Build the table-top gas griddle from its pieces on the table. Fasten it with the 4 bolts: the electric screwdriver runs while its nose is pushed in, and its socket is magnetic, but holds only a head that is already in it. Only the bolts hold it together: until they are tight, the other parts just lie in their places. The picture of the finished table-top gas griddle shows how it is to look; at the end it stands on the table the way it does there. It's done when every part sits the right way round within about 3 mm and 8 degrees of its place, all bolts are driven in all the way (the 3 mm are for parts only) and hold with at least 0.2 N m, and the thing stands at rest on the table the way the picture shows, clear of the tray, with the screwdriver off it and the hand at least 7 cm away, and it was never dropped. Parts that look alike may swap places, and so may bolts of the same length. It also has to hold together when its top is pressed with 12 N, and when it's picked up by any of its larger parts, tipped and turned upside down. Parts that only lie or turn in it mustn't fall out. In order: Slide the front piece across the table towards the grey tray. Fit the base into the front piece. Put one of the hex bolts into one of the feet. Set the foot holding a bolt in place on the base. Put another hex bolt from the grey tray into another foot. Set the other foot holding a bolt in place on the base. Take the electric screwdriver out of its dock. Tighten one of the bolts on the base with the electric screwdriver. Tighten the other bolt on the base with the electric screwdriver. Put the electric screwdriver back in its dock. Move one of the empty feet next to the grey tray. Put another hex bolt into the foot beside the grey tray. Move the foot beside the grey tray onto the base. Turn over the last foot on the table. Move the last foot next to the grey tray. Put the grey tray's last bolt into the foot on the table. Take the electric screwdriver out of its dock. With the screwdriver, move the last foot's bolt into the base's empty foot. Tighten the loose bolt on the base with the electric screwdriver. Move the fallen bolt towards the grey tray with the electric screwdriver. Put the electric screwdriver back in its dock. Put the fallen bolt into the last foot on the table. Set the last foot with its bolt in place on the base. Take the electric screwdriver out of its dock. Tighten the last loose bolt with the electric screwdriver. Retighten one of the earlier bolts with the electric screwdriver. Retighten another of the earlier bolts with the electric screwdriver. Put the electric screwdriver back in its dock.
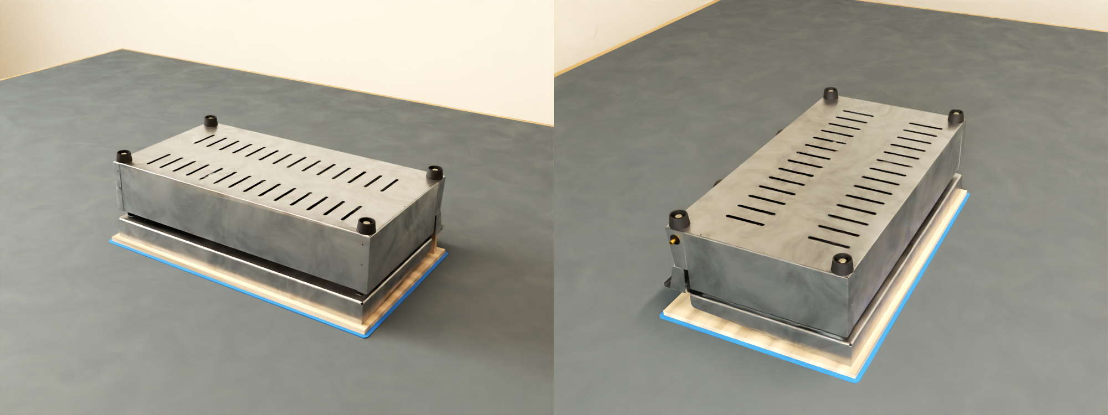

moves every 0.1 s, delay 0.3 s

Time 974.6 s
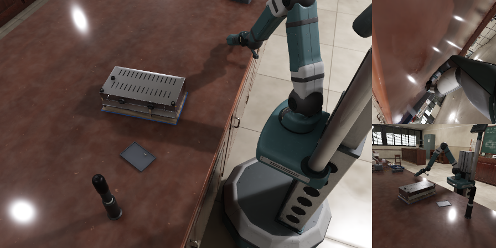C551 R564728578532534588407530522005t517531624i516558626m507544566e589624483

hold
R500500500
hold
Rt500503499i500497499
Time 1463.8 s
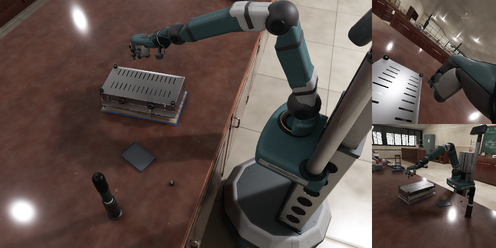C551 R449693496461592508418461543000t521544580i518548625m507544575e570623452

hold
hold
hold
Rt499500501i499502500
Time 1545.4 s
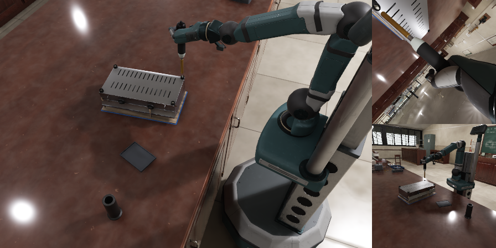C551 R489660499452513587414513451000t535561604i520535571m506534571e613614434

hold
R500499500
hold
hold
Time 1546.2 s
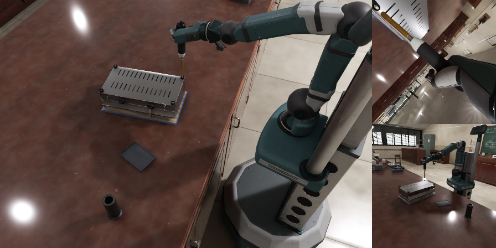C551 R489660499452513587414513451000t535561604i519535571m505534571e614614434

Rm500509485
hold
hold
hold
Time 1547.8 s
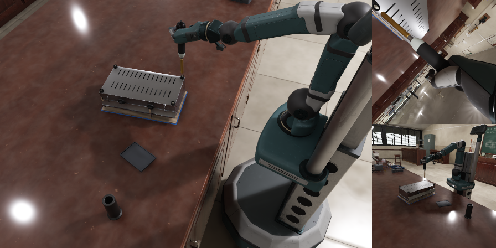C551 R489660499452513587414513451000t535561604i519535571m505534571e614614434

hold
hold
hold
hold
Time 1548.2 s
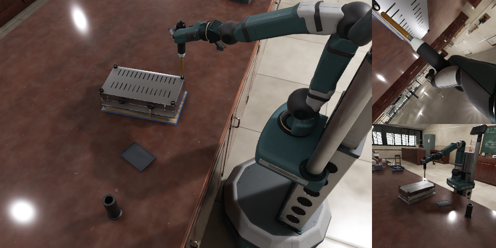C551 R489660499452513587414513451000t535561604i520535571m505534571e614614434

hold
hold
hold
hold
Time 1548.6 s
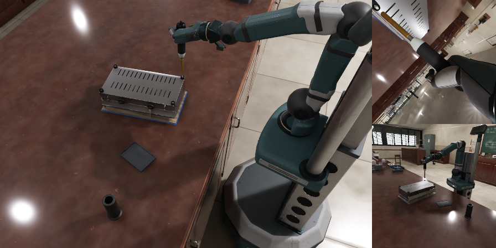C551 R489660499452513587414513451000t535561604i520535571m505534571e614614434

hold
hold
hold
hold
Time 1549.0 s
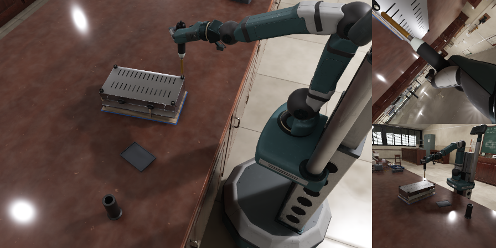C551 R489660499452513587414513451000t535561604i520535571m505534571e614614434

hold
Rm501509485
hold
hold
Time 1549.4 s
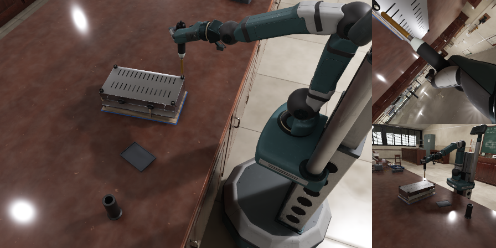C551 R489660499452513587414513451000t535561604i520535571m505534571e614614434

hold
hold
Rm500509485
hold
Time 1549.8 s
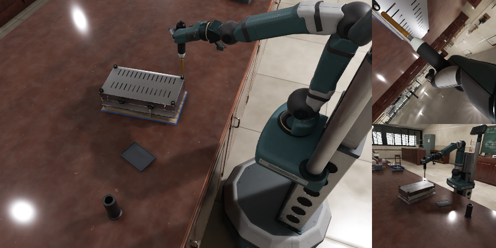C551 R489660499452513587414513451000t535561604i520535571m506534571e614614434

hold
hold
hold
hold
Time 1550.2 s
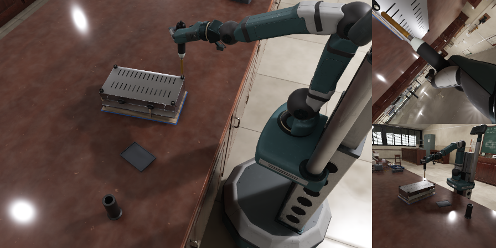C551 R489660499452513587414513451000t535561604i520535571m506534571e614614434

hold
hold
Ri501511485
hold
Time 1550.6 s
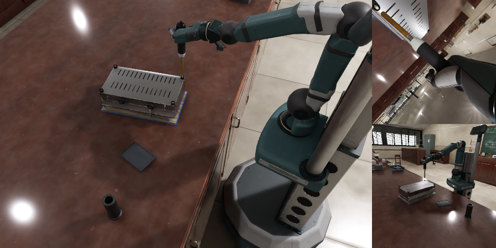C551 R489660499452513587414513451000t535561604i520535571m506534571e614614434

hold
R500501500
R501504499
R501506499
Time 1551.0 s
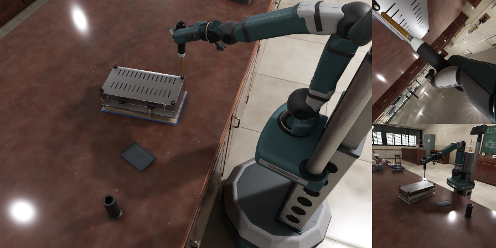C551 R489660499452513587414513451000t535561604i519535571m506535571e614614434

R501507499
R501506499
hold
Rm500509485
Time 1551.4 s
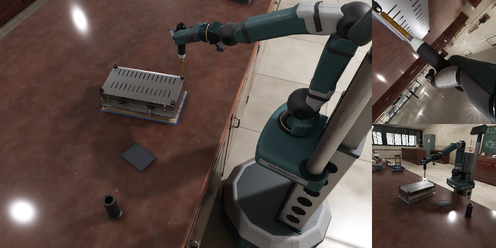C551 R489662498452513587414513451000t535561604i519535571m506534571e613614434

R500500500
hold
hold
hold
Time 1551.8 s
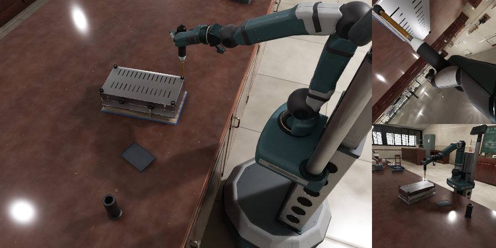C551 R489663498452513587414513451000t535561604i519535571m505534571e613614434

hold
hold
hold
hold
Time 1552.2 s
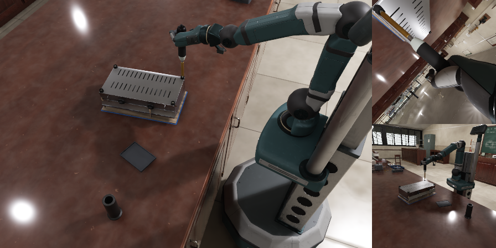C551 R489663498452513587414513451000t535561604i519535571m505534571e613614434

hold
hold
hold
hold
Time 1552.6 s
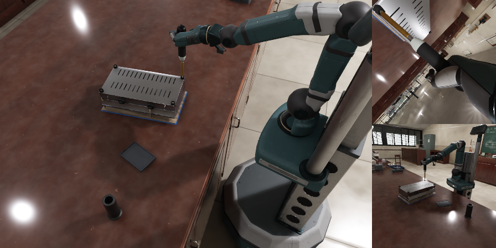C551 R489663498452513587414513451000t535561604i519535571m505534571e613614434

hold
hold
R500499499
Ri502511484
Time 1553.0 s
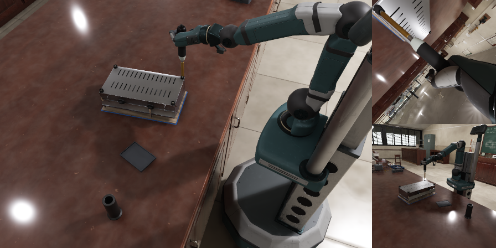C551 R489663498452513587414513451000t535561604i519535571m505534571e613614434

hold
hold
hold
hold
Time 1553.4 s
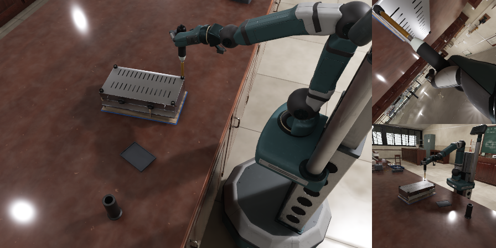C551 R489663498452513587414513451000t535561604i520535571m505534571e613614434

hold
hold
hold
hold
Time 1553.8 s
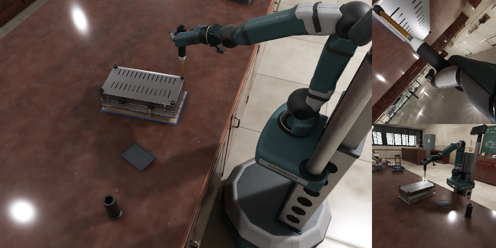C551 R489663498452513587414513451000t535561604i520535571m505534571e613614434

hold
hold
hold
hold
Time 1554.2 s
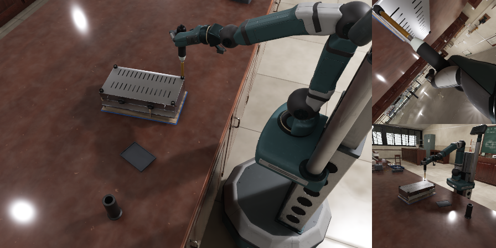C551 R489663498452513587414513451000t535561604i520535571m505534571e613614434

hold
hold
hold
hold
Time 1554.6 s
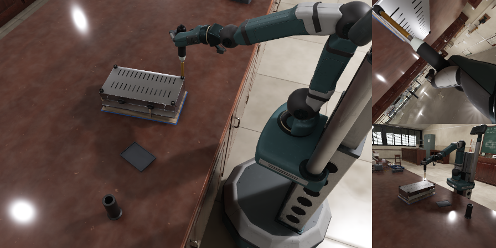C551 R489663498452513587414513451000t535561604i520535571m505534571e613614434

hold
hold
hold
hold
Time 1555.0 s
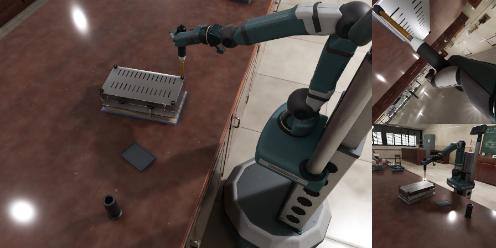C551 R489663498452513587414513451000t535561604i520535571m505534571e613614434

hold
hold
hold
Rm501509485
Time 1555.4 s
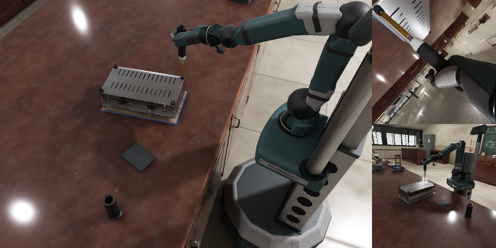C551 R489663498452513587414513451000t535561604i520535571m505534571e613614434

hold
hold
hold
Ri501511485
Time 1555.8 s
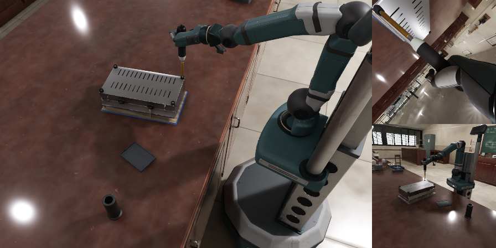C551 R489663498452513587414513451000t535561604i520535571m506534571e613614434

hold
hold
hold
hold
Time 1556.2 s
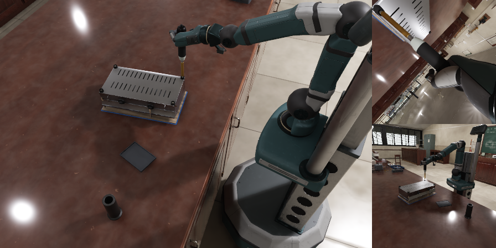C551 R489663498452513587414513451000t535561604i520535571m506534571e613614434

Rm500509485
hold
hold
hold
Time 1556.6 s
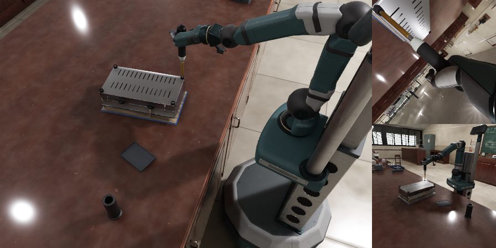C551 R489663498452513587414513451000t535561604i519535571m506534571e613614434

hold
hold
Ri502511485
hold
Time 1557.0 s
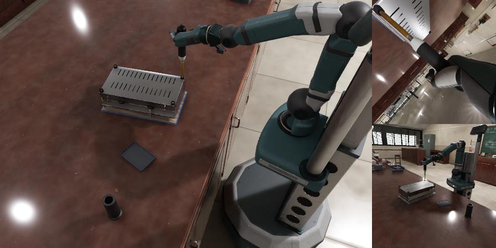C551 R489663498452513587414513451000t535561604i519535571m506534571e613614434

hold
hold
hold
hold
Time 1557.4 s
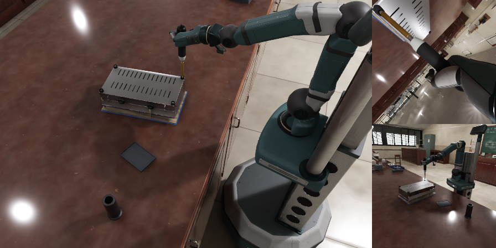C551 R489663498452513587414513451000t535561604i520535571m506534571e613614434

hold
hold
hold
R500500499
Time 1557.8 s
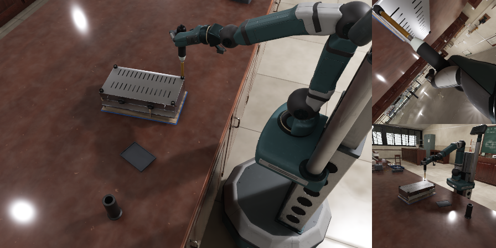C551 R489663498452513587414513451000t535561604i520535571m506534571e613614434

R500501500
R500502500
R500502500
R500501500m500509486
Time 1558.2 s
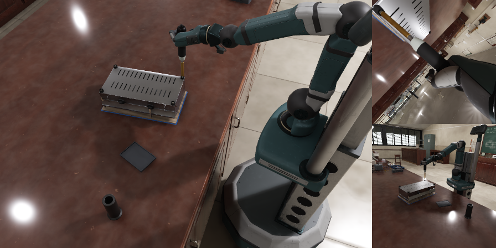C551 R489663498452513587414513451000t535561604i520535571m506534571e613614434

R500501500
R499502501
hold
R500502500
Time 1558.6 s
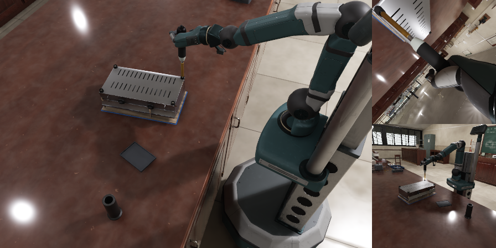C551 R489664498452513587414513451000t535561604i520535571m505535571e612614434

hold
hold
hold
Rm500509485
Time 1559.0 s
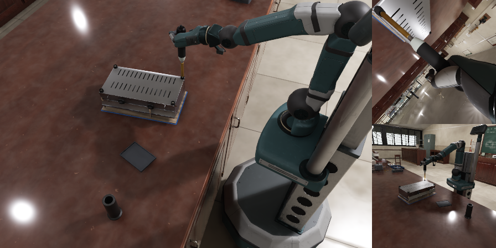C551 R489664498452514587414513451000t535561604i520535571m505535571e612614434

hold
hold
hold
R500502500
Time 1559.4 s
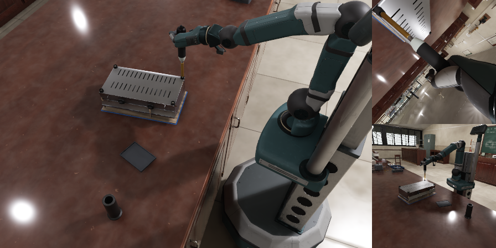C551 R489664498452514587414513451000t535561604i520535571m505535571e612614434

R500503501
hold
R500503501
hold
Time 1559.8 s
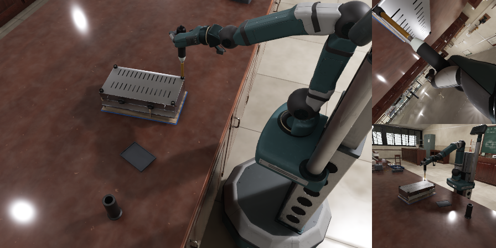C551 R489664498452514587414513451000t535561604i520535571m505535571e612614435

R500503501m501509485
R500503501
R500504501
R500503500
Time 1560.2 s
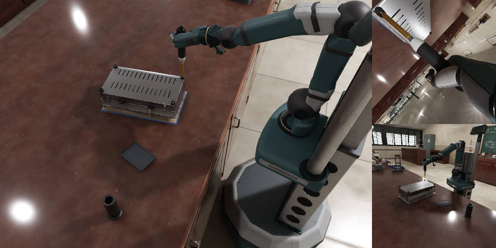C551 R489664498452514587414513451000t535561604i520535571m505535571e612614435

R500502500
R500503500
hold
hold
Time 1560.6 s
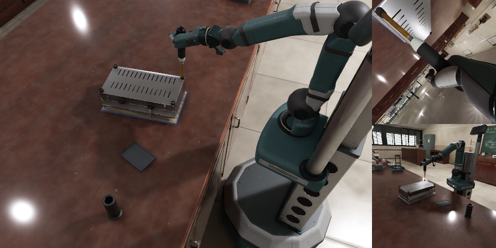C551 R489665498452514587414513451000t535561604i520535571m506535571e612614435

hold
R500503501
hold
hold
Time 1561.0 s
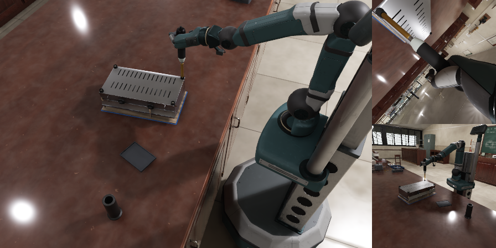C551 R489665498452514587414513451000t535561604i520535571m506535571e611614435

R501503500
hold
R500504501m500509485
hold
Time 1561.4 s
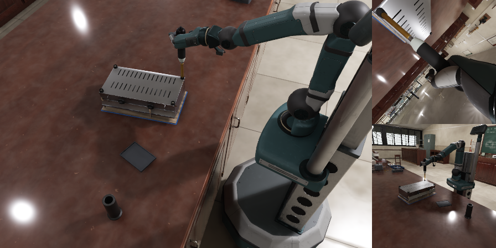C551 R489665498452514587414513451000t535561604i520535571m506535571e611614435

R500503501
hold
hold
R500504501
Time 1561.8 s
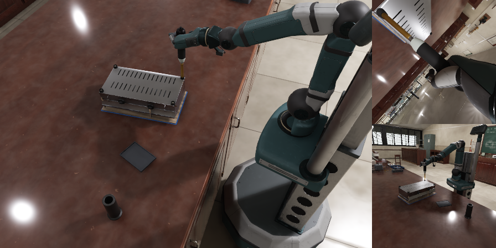C551 R489666498452514587414513451000t535561604i520535571m505535571e611614435

hold
hold
hold
hold
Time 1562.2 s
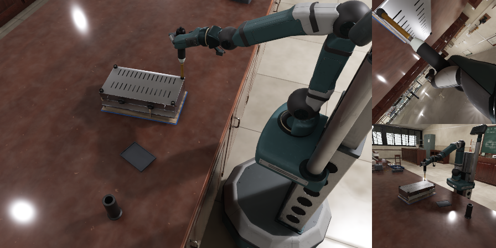C551 R488666498452514587414513451000t535561604i520535571m505535571e611614435

hold
R501504500
Ri501511484
hold
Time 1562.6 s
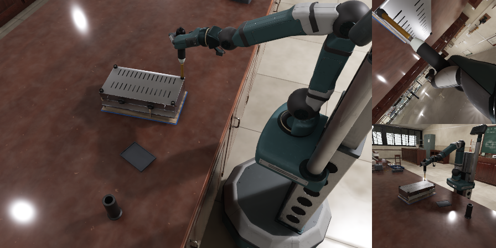C551 R488666498452515587414513451000t535561604i520535571m505535571e611614435

R500503501
hold
R500504501m501509485
hold
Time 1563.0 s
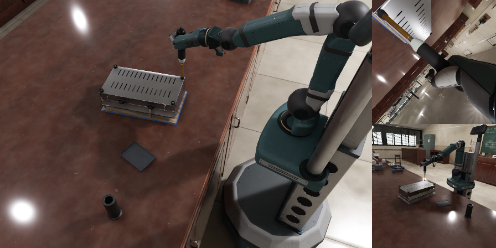C551 R489666498452514587414513451000t535561604i519535571m505535571e611614435

Ri502511484
hold
R501504501
R501504502
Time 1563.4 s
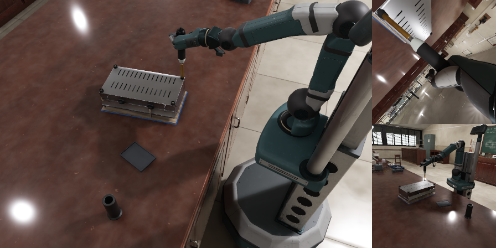C551 R489666498452514587414513451000t535561604i519535571m505535571e611614435

hold
hold
hold
R501504501
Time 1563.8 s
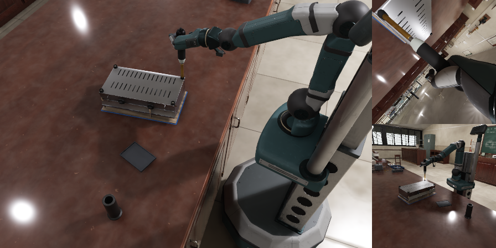C551 R488666498452514587414513451000t535561604i519535571m506535571e611614435

hold
Ri502511485m501509484
R500504501
hold
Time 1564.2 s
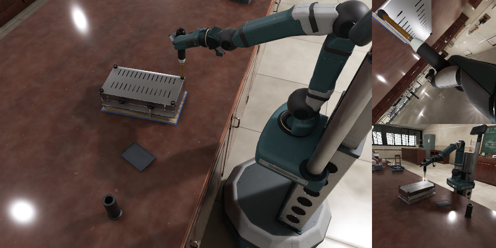C551 R489667498452514587414513451000t535561604i519535571m506535571e611614435

hold
hold
hold
hold
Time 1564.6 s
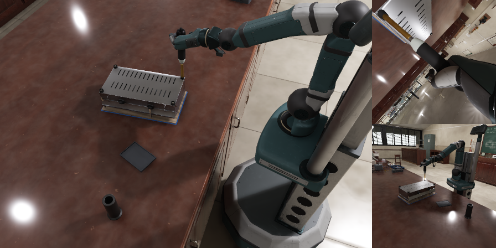C551 R489667498452514587414513451000t535561604i520535571m506534570e611614435

hold
R501502500m500509485
R501498500
R501492499
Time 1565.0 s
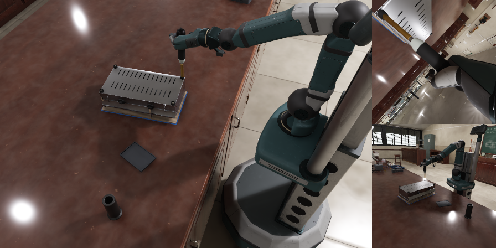C551 R489667498452514587414513451000t535561604i520535571m506534570e611614435

R501486499
R501479499i502511485
R501479500
R500486500
